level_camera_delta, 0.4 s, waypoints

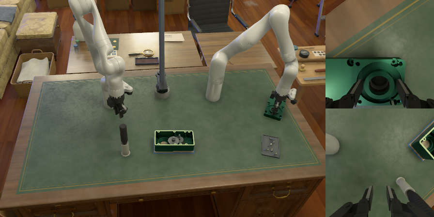R -204 1157 1110, 0 100 0, 72 0 -70, 29. L 729 1310 1313, 0 100 0, -43 0 -90, 69. Camera 1349, 2 71 70, 100 -2 0

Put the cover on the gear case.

L501500500500500500480
